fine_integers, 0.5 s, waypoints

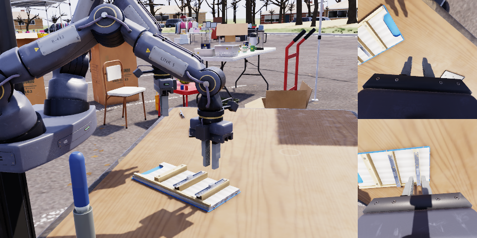R 621 -99 861, -1 -1 -100, 85 -52 0, 20. L 423 171 931, 0 0 -100, -44 90 0, 26. Base. Camera 738 -965 1231, -22 94 -27, 98 22 -4
62122,-9925,86104,27343,15330,-205,1959,42280,17095,93102,7171,-30558,36,2592,0,0,0

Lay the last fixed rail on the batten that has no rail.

61866,-9924,86290,27328,15329,-164,1959,42005,17098,93227,7177,-30586,48,2592,-3848,7,0
